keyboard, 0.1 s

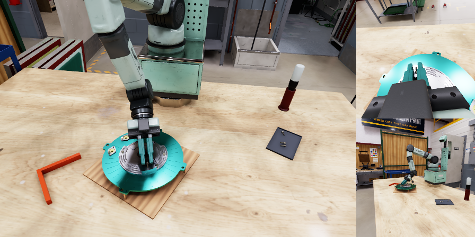R -76 516 445, 16 54 -83, -98 0 -19, 12. Camera 600, 2 62 78, 100 -3 0

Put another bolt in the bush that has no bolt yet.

> x10
